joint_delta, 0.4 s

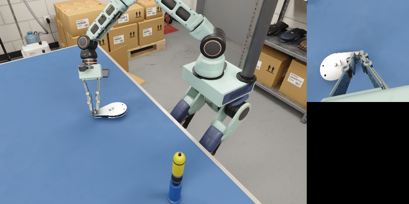R joints 47 49 19 90 27 53 -117, 553 -156 59, 24 54 -81, 91 -41 -1, 14. Torso joints 280. Camera 769 655 752, -42 -64 -64, -84 54 1

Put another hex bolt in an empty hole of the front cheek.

R499503499500499497500495
